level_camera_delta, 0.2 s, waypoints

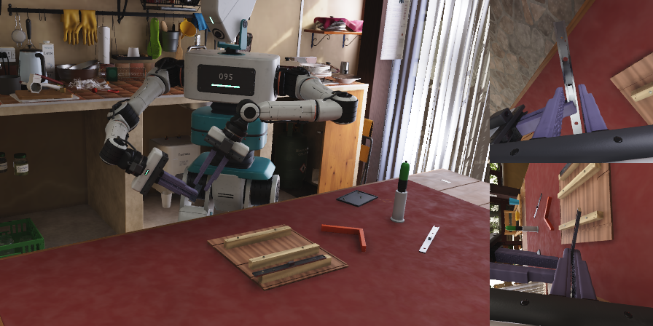R -126 550 1458, 85 50 17, -49 86 -10, 3. L -100 531 1499, -49 87 -10, 87 48 -9, 26. Base. Camera 702, 2 29 96, 100 -5 0

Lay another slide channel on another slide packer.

R500500500500500500497 L494508499 B500500500
